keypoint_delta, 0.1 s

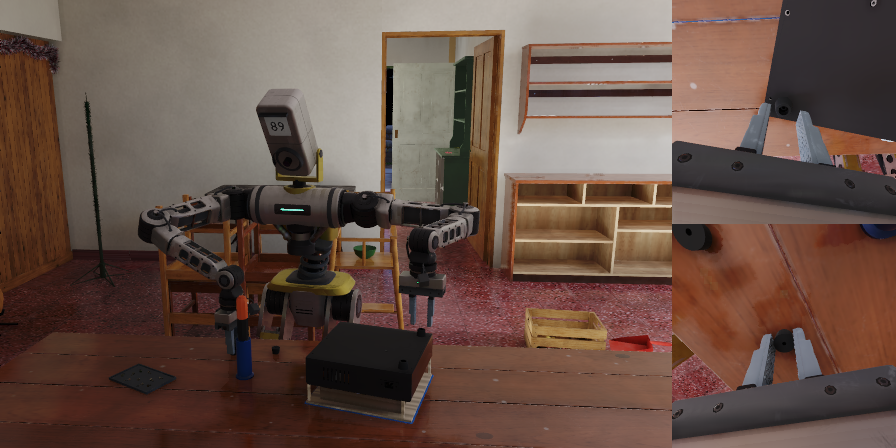R -296 681 1515, 0 100 -1, -35 -1 -94, 22. L 215 542 1364, 0 100 -1, -94 0 35, 31. Base. Camera 702, 0 21 98, 100 1 0

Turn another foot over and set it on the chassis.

R500499500498500494502500506 L499500500498499500498500500 B500500500
